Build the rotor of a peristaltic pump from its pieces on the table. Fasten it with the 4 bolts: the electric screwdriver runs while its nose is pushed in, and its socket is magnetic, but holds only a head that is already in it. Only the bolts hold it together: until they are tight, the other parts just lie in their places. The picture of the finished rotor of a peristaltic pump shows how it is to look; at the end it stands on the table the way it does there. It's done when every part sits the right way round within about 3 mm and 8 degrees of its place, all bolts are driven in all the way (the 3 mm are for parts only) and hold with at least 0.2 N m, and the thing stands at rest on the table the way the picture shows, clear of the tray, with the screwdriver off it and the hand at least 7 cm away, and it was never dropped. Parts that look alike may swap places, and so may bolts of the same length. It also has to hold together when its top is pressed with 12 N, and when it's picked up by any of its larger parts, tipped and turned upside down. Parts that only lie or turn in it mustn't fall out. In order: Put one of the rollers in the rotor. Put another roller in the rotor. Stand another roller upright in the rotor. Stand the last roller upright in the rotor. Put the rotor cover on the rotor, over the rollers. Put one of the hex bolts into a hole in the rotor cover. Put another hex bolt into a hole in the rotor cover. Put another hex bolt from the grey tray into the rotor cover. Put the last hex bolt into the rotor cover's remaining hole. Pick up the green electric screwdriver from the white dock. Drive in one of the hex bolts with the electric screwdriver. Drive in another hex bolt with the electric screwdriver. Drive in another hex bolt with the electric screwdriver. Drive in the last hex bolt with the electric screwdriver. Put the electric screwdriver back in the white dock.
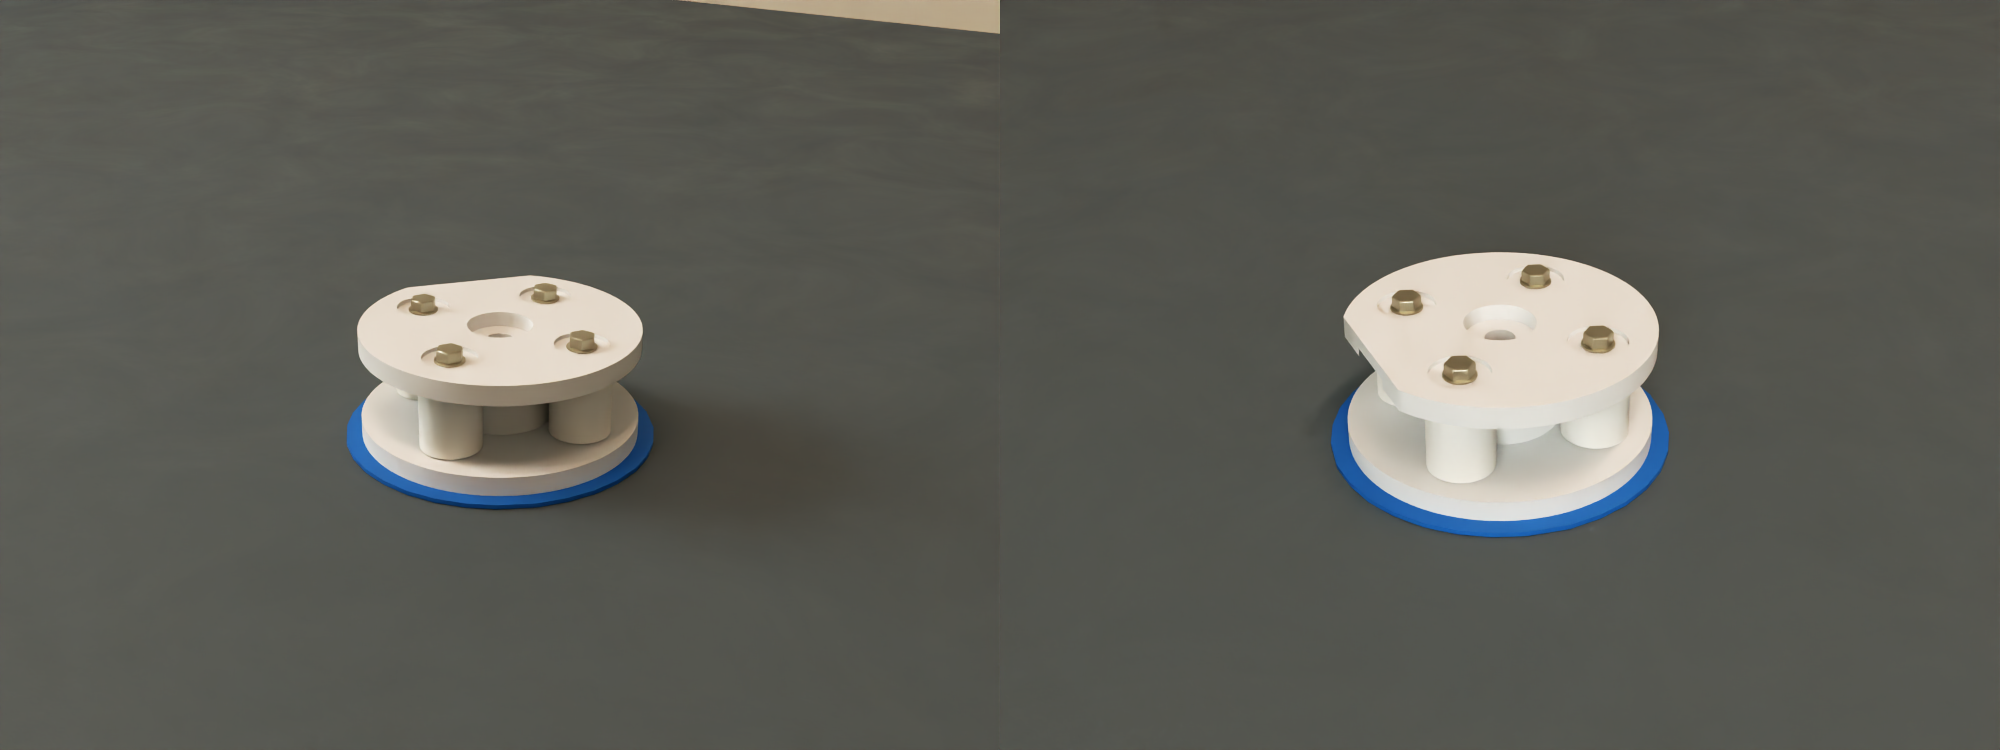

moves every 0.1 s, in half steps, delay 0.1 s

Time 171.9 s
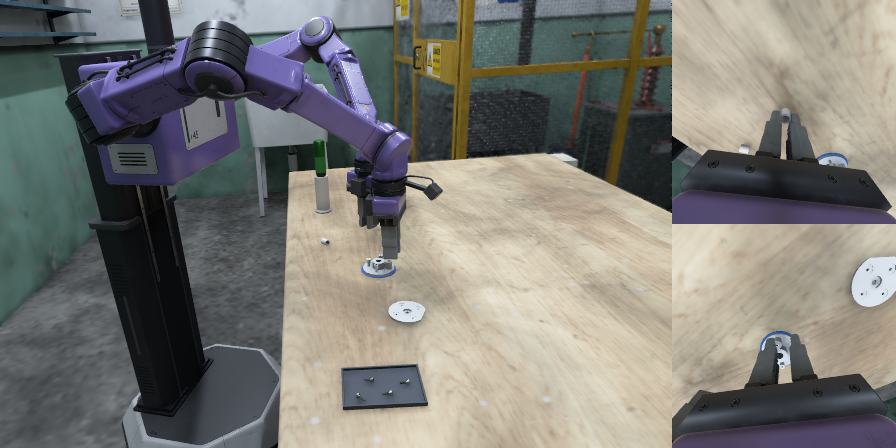C522 R523603460502600499471500404020e456506431 L513607505495600498570502428013e492504571

R461486367 L485478363490564517500
R461492367 L487486366488564518500
R462498376 L488496375488562518500
R466498393e449508443 L490510396488554515500
R473500414 L493524425491544511500
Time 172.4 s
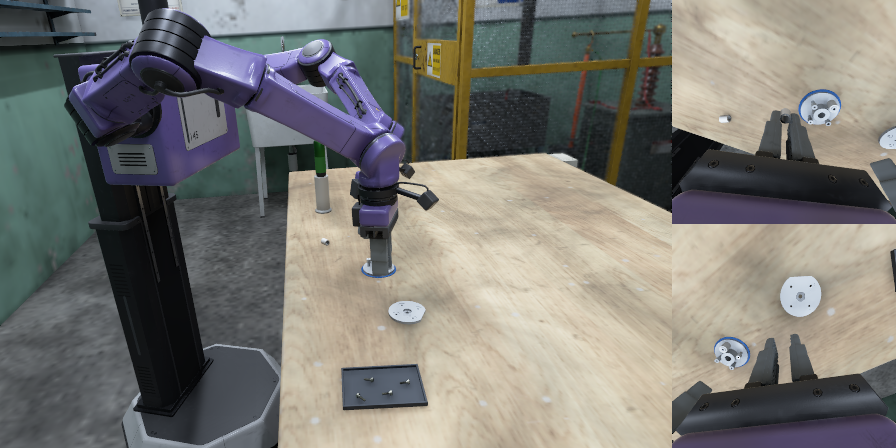C522 R514600432502600500471500404020e442503414 L510603477480598497528503404013e487522548

R481500440 L497528456494530506500
R490500468
L501510494
hold
R500500500
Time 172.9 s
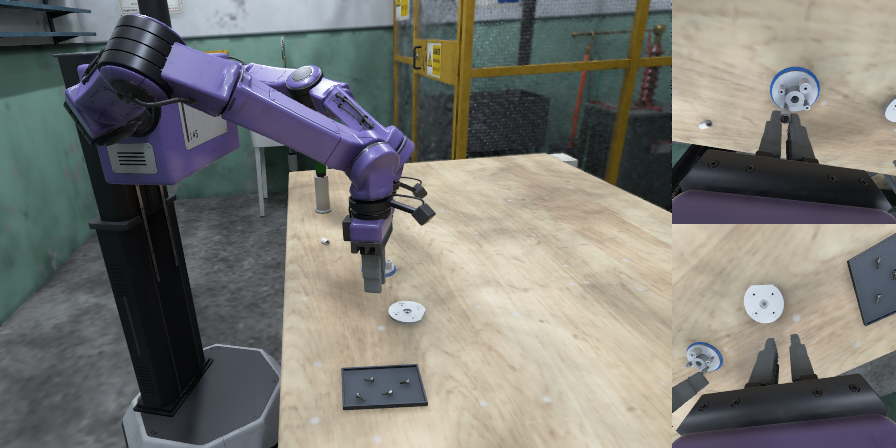C522 R511600422502600500471500404020e438504410 L510606469475597498511500401013e482530540

hold
hold
hold
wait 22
L500502500
L500504500
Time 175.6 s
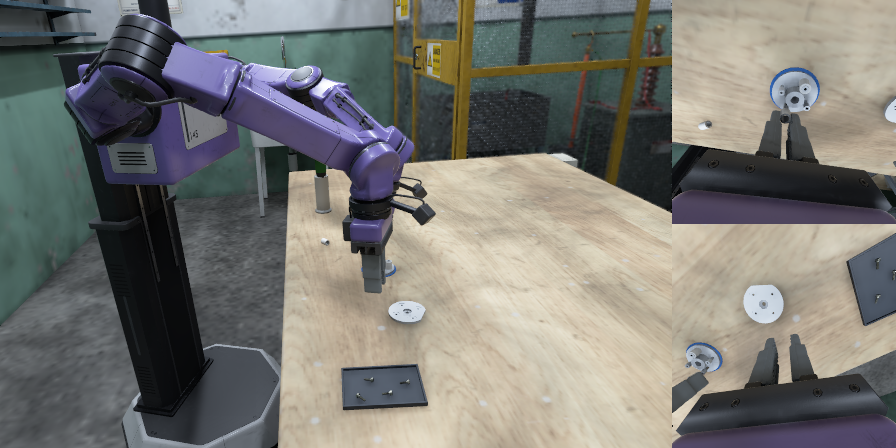C522 R511600422502600499471500404020e438504410 L510607469476597498511501401013e482530540

L498506501498500501500
L498506501
L500506500
L502506499
L501506497
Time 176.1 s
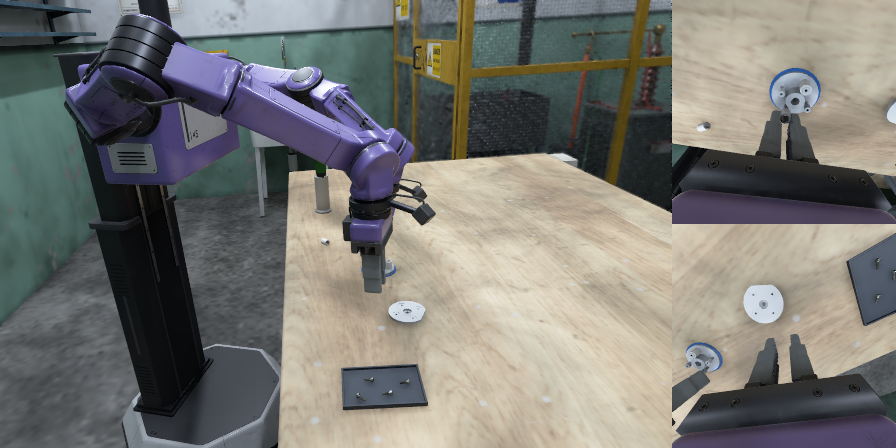C522 R511600422502600499471500404020e438504410 L510608469475597497511500401013e482531540

L499506498
L494504499
L494502499
L493502500
L493502500
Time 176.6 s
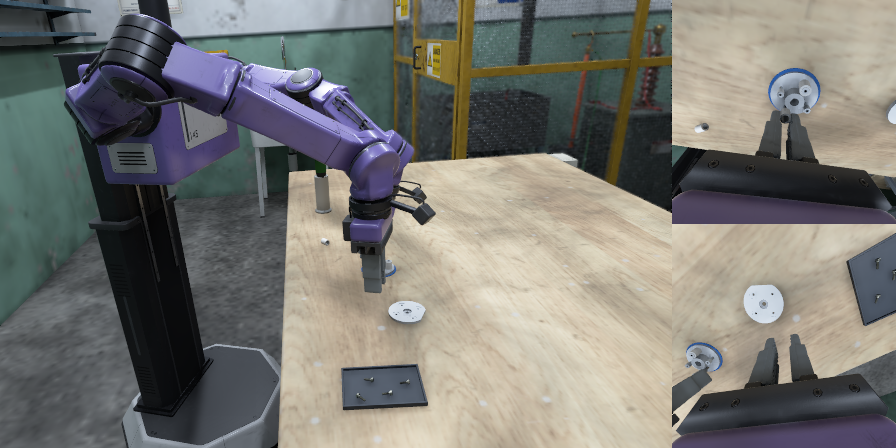C522 R511600422502600499471500404020e438504410 L509608469475597497511500401013e482531540

L492502498
L492502498501500494500
L493504497504500481500e509476510
L493506497503500469500
L496508498504500466500
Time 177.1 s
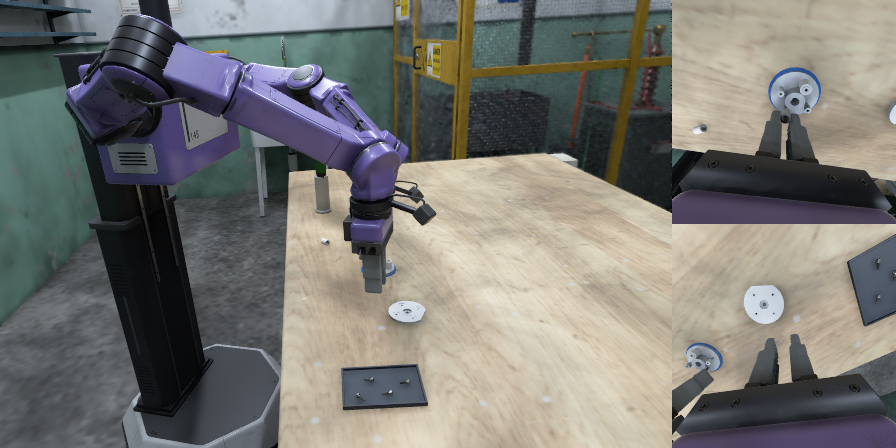C522 R512600423501600499471500404020e438505410 L509609469482598498512500401013e483530541

L499508498503500472500
L499510498
L500512500
L500516500
L500516500
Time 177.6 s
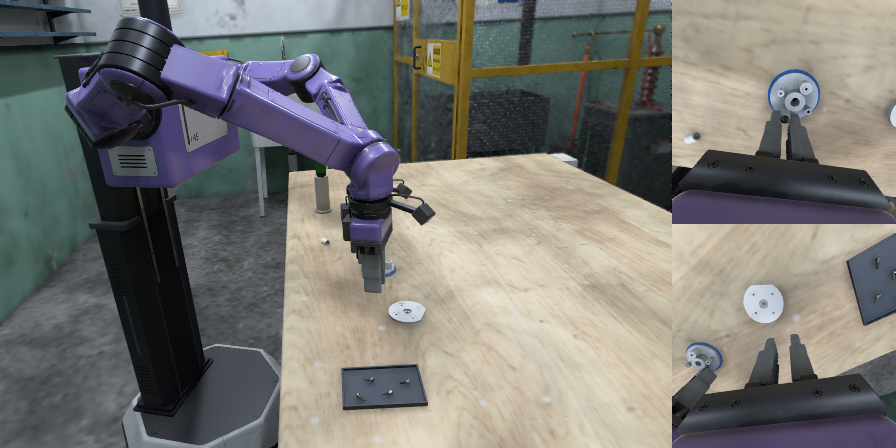C522 R511600422502600499471500404020e438505410 L509611469497600500512500401013e483524541

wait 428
L500500500500500500515
L500500500500500500507
hold
hold
hold
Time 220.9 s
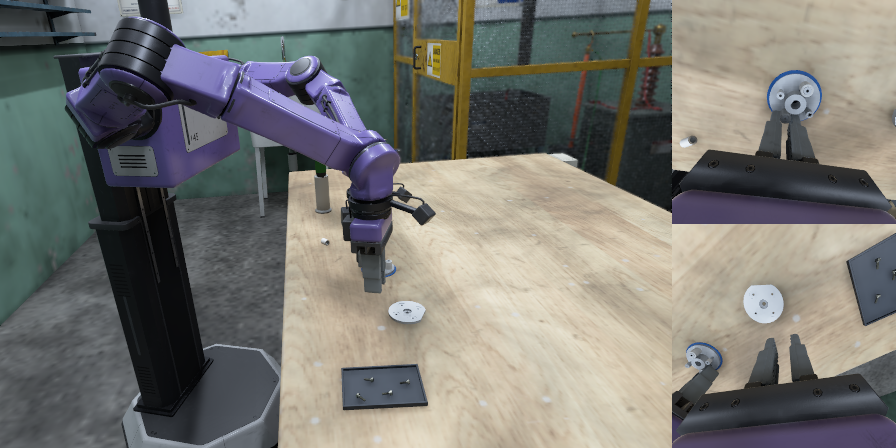C522 R511600422502600499471500404020e438505410 L509613469497600500512500401015e483525541

hold
R500500490 L500490500
R503500472 L500472500
R509502446499502498500 L498450511500504500500
R513500419496504493500 L492430532500514500500
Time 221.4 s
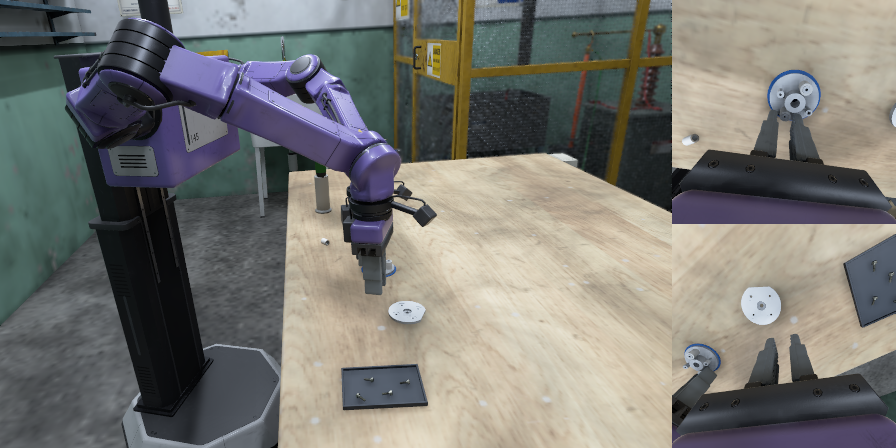C522 R512600419502600499471500404020e437506409 L509610469497600500511500401020e484523542

R518500398489510488500 L485420561500526500500
R521498384485516481500 L479416587500536500500
R523496376480522475500 L474418604500542500504
R522494372478526471500 L472420613500544500500e521422621
R522494369474528469506e479506483 L470422617500546500505
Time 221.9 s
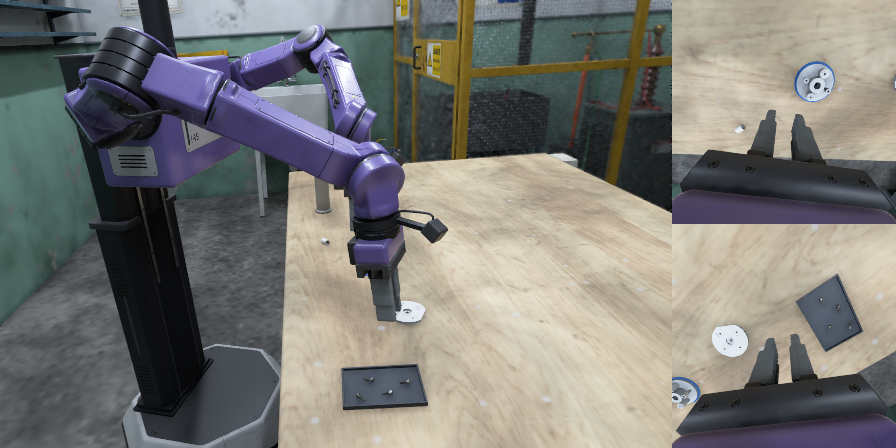C522 R516600396513598489461495408020e434508406 L505594485498600500488499401024e489505560

R524494368473528467500 L469424618500546500500
R526496367472528466505 L470426619501544502506
R526498367471530464500 L470428619501544502500
R524502368471532464500 L469432622503544501506
R526502371470534462500 L466434622503544501500e473478632
